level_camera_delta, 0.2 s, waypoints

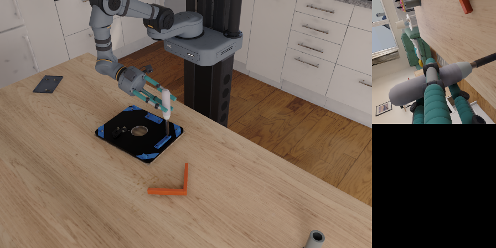R -67 712 965, 81 28 -51, -47 83 -30, 45. Base. Camera 1651, 0 64 77, 100 0 0

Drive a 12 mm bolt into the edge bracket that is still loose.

R500504500500500500486 B500500500
